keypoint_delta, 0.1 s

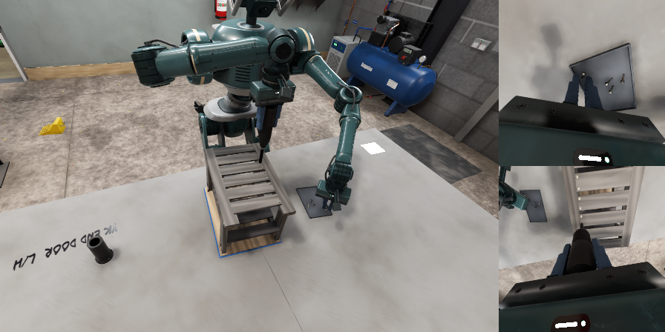R 89 376 580, 0 100 -1, -91 0 -42, 37. L 377 713 558, 14 98 10, -91 9 40, 12. Base. Camera 735, 7 69 72, 99 -10 0

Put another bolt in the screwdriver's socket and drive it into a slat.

R500504499467499487533499517 L500503498501500503501500503 B500500500
